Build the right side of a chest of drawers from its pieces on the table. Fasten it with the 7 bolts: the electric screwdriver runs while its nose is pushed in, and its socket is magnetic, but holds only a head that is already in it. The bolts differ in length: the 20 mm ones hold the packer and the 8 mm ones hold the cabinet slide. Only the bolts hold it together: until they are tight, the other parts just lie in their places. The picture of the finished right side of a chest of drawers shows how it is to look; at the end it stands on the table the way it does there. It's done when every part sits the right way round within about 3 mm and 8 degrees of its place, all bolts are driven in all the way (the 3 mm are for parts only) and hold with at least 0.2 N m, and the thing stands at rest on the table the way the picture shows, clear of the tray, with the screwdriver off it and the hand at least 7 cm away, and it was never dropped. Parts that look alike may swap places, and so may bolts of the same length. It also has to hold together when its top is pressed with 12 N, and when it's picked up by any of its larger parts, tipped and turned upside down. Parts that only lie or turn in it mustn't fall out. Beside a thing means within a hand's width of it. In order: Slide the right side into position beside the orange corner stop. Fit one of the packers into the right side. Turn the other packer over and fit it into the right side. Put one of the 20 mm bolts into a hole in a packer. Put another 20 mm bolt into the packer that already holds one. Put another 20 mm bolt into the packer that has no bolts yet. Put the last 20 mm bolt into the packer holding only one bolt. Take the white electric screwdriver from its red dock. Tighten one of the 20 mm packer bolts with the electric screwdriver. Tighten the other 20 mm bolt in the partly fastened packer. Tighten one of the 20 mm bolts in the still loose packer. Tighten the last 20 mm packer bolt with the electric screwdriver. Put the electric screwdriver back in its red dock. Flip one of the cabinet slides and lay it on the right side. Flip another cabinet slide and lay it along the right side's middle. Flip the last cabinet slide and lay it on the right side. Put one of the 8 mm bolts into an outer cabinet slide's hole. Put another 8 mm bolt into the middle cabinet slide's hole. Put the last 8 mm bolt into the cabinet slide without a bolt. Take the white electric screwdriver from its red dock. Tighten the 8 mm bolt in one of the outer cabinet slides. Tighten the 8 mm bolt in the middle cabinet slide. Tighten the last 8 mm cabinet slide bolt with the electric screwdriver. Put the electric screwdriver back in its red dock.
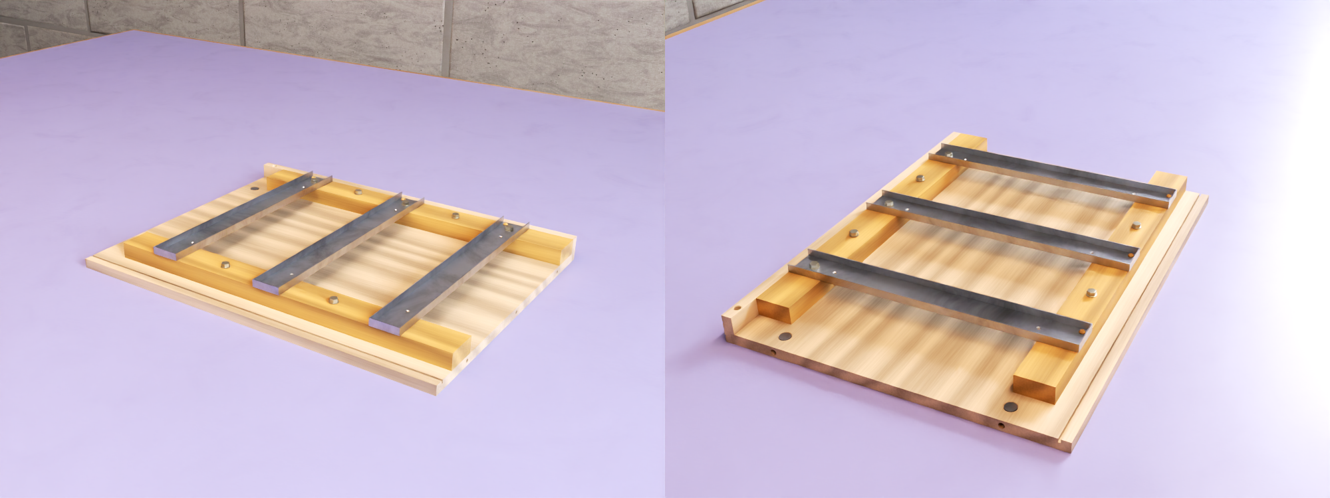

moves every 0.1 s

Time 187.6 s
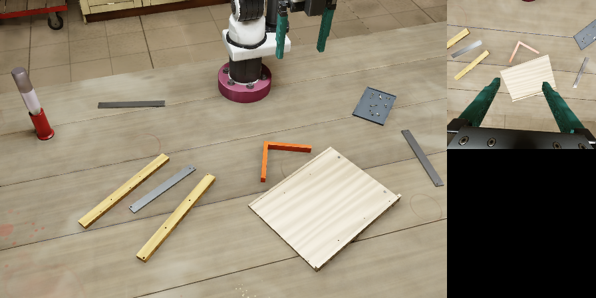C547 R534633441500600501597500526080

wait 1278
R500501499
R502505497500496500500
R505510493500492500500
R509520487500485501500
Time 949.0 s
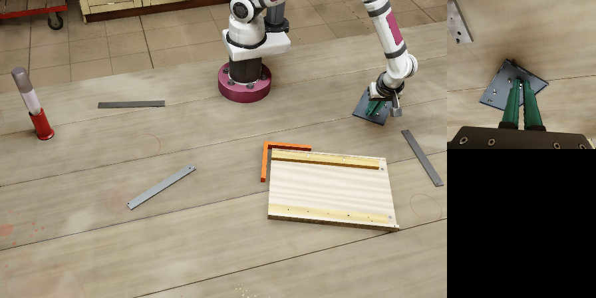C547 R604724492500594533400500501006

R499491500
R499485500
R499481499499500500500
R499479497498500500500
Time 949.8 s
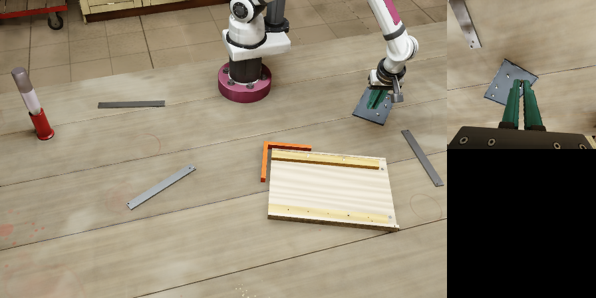C547 R601713485501598522400500506006

R475500456478509503500
R472499451476510504500
R471499449475511505500
R470500449474511507500
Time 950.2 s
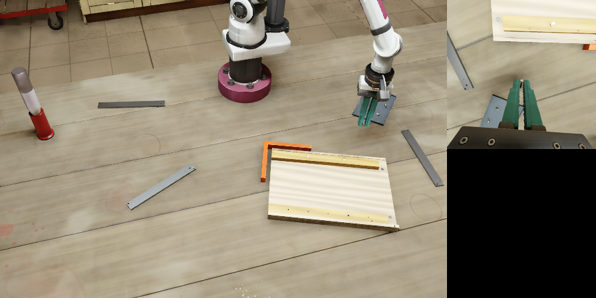C547 R589712465498600490402500521006

R471499449474510507500
R471498449475510508500
R470498448476510508500
R469497448476510509500
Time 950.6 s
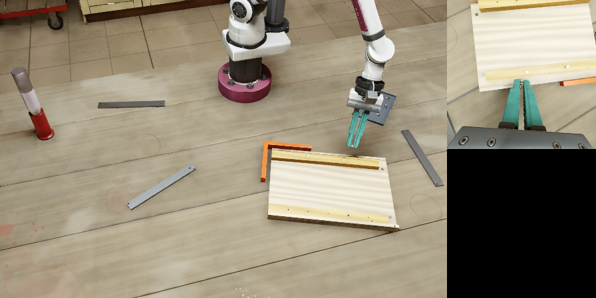C547 R577712444485590460406500535006

R469498449477510510500
R468499450478510510500
R467499452480509510500
R467499454481508510500
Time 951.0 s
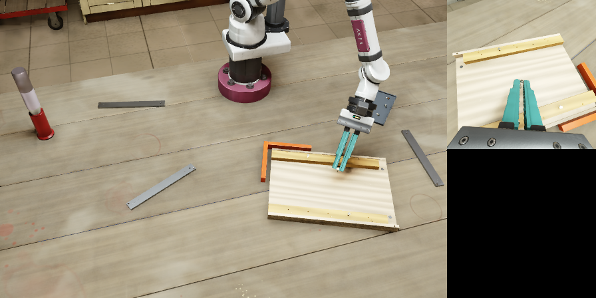C547 R564711424467572439412500548006

R467500455481508511500
R467501456482508511500
R469502461485507509500
R473503469488505507500
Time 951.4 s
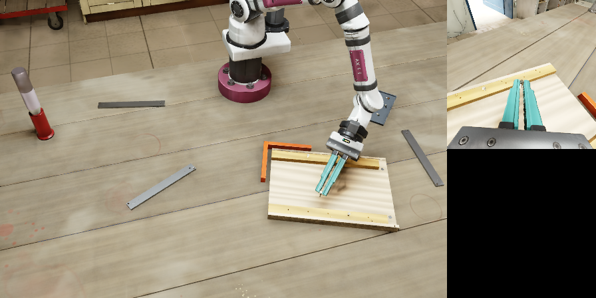C547 R551712406451552430418500557006

R481504480492503506500
R489505489495502504500
R496503495
R498501498
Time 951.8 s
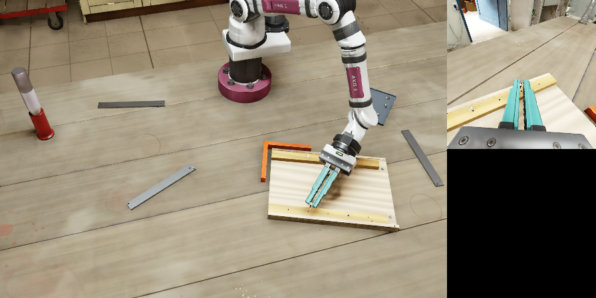C547 R545713401446544428420500560006

R499501500499499500500
R500501500
hold
hold
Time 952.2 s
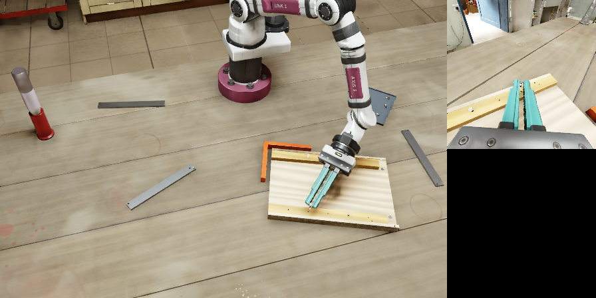C547 R545713400446543427420501560006

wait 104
R500502501
R499506501
R498508501
R499505501
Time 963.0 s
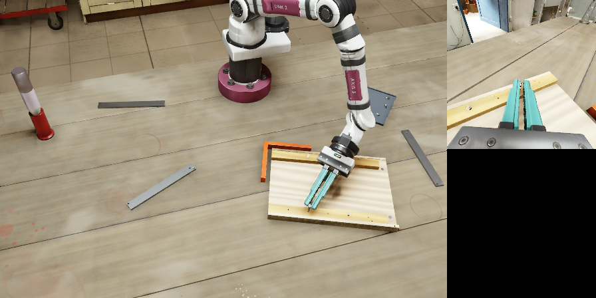C547 R545715401446543427420501560006

R500502501
hold
hold
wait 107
R500502500
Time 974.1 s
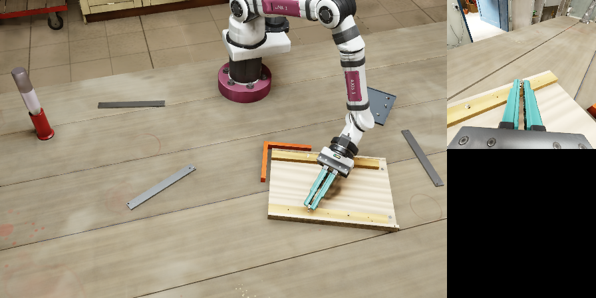C547 R545716401446543427420501560006

R500504500
R500504500
hold
hold
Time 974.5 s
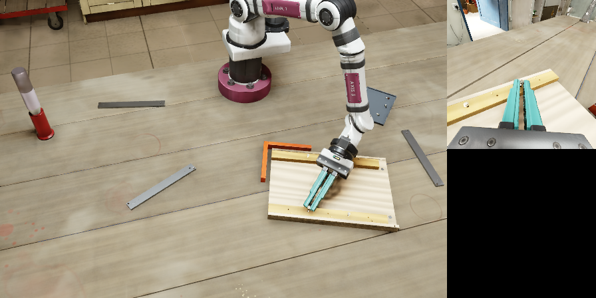C547 R545717401446543427420501560006

hold
hold
hold
hold
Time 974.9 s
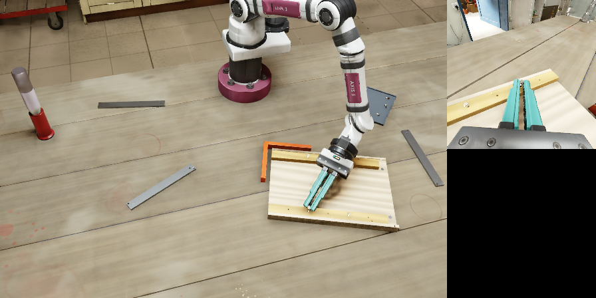C547 R545717401446543427420501560006

hold
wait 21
R500501500
R500502500
R499502499
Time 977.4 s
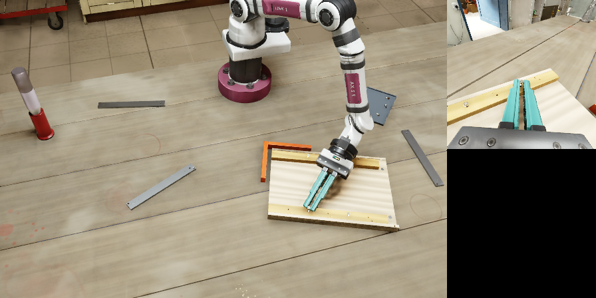C547 R545718401446543427420501560006

R499501500500500500505
hold
R500500500
hold
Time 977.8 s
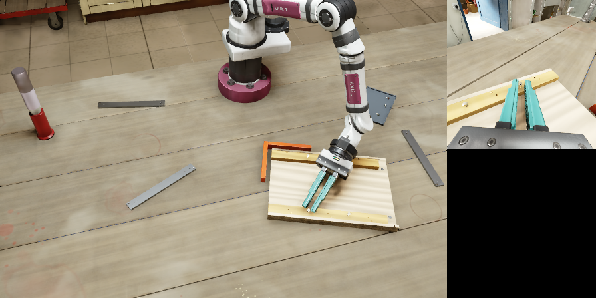C547 R545718401446543427420501560011

hold
hold
hold
hold
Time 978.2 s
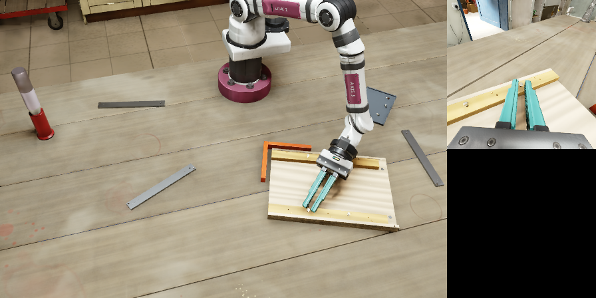C547 R545718401446543427420501560011

hold
hold
hold
hold
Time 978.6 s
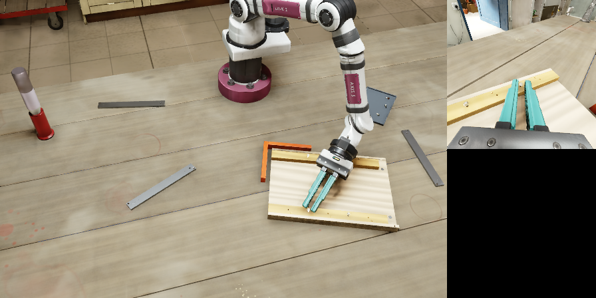C547 R545718401446543427420501560011

hold
hold
hold
hold
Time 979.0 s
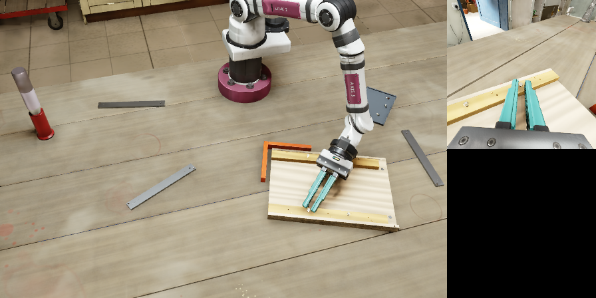C547 R545718401446543427420501560011

hold
hold
hold
hold
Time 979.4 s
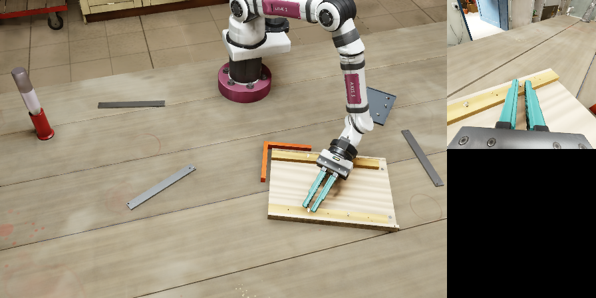C547 R545718401446543427420501560011

hold
hold
hold
hold
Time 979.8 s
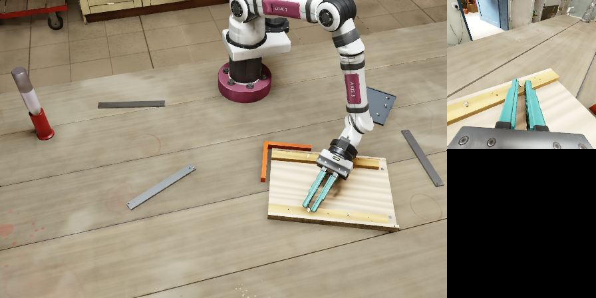C547 R545718401446543427420501560011

hold
hold
hold
hold
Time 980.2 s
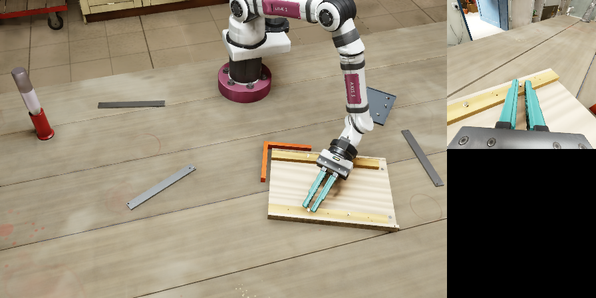C547 R545718401446543427420501560011

hold
hold
hold
hold
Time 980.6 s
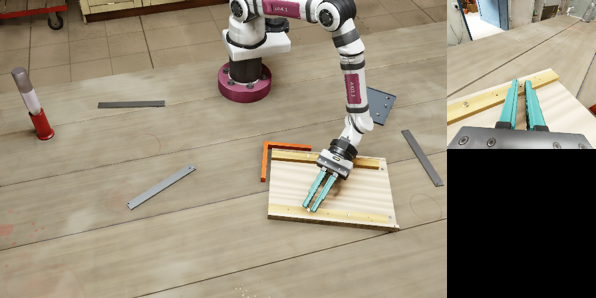C547 R545718401446543427420501560011

hold
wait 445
R500499501
R501498501
R502496502
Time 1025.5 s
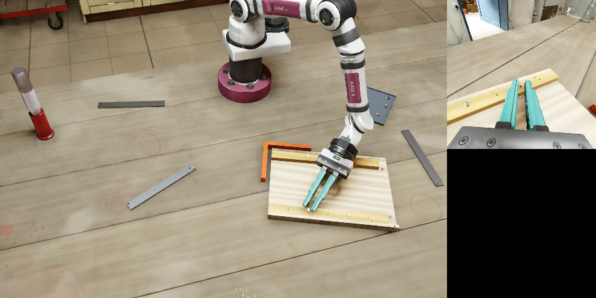C547 R545717401446543427420501560011

R502493503
R498491504
R493490505500501500540
R487490505500503500540
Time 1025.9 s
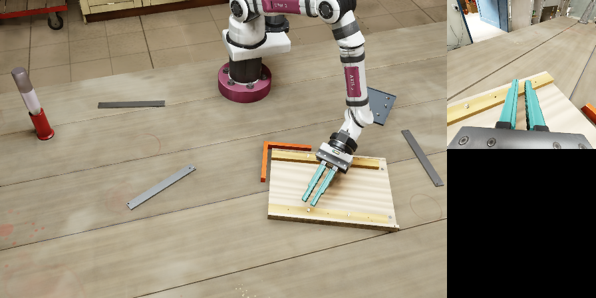C547 R544714403446543428420501560011

R480491506500505500540
R472492508500506500540
R466492510501507500529
R459491513501509500500
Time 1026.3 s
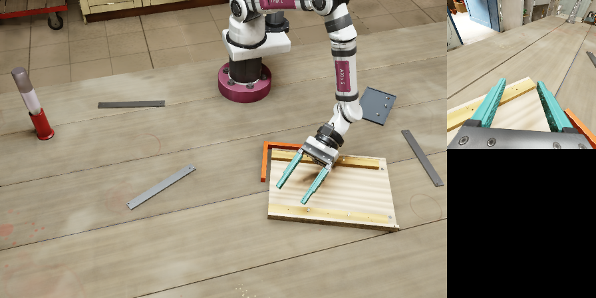C547 R531710406440544433425501567060

R454491516501510500500
R451491519500511500500
R450490521500513500500
R449490522501514500500
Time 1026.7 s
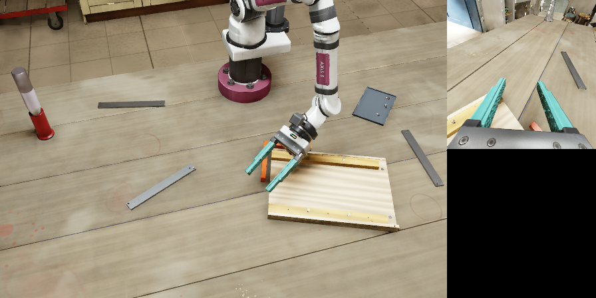C547 R511706414431545443437501577060

R449489521501514500500
R449489521501514500500
R448489520500514500500
R448488520500515500500
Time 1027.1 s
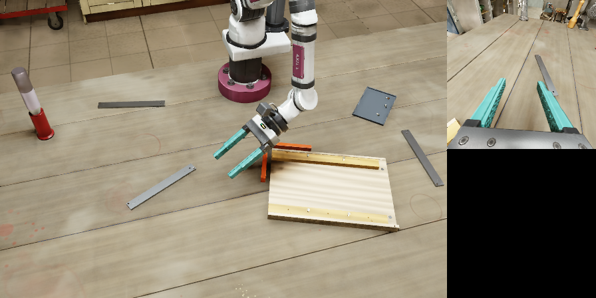C547 R490702422422546457452501588060

R447488520501515500500
R448488520501515500500
R448490520500515500500
R448490519500515499500
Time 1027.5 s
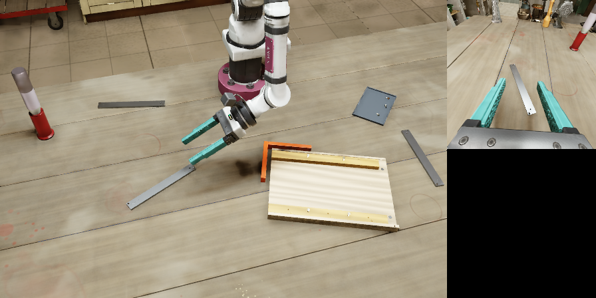C547 R468697430416548474471501596060

R447489518500515499500
R446488517500515500500
R447489516500514500500
R447490516500514500500
